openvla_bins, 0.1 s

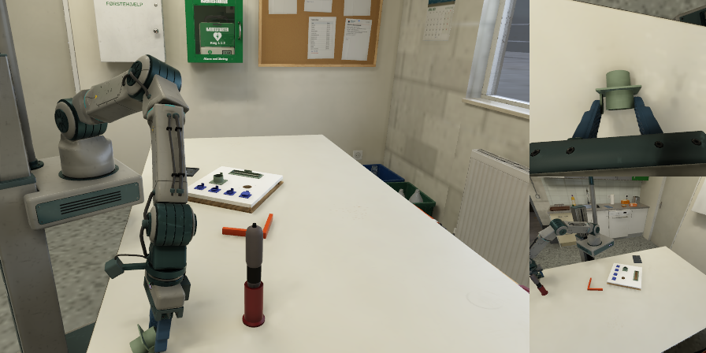R -198 293 735, -18 95 26, -44 -31 84, 44. Base. Camera 569, 2 -94 -34

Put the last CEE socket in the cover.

127 127 128 128 128 128 80 128 128 128
